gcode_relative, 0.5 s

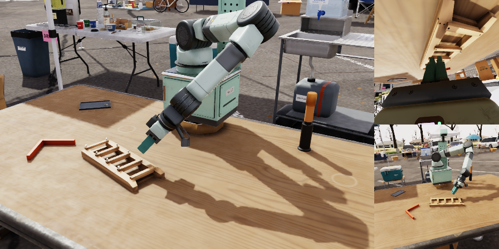R 415 16 78, 19 -62 -76, 97 23 5, 6. Camera 1232 675 616, -78 -47 -40, -52 86 0

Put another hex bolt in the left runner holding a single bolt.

G91 G1 X-0.3 Y2.7 Z-11.7 A-0.2 B-0.1 C0.6 S0.0
